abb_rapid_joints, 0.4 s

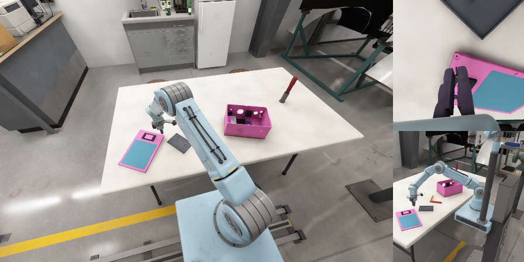R joints -20 63 4 77 -20 45 -74, 638 234 831, 5 -1 -100, -100 -1 -5, 6. Torso joints 582. Base. Camera 13 165 1564, 61 -16 -78, -25 -97 0
MoveAbsJ [-20.0,62.8,4.3,77.2,-20.0,44.7,-73.5], vmax, fine, tool0;
g_MoveTo 5.8;
Set_torso [581.8];
Set_base [0.0,0.0,0.0];

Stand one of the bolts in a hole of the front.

MoveAbsJ [-19.6,63.8,5.1,76.3,-20.8,45.1,-75.7], vmax, fine, tool0;
g_MoveTo 0.0;
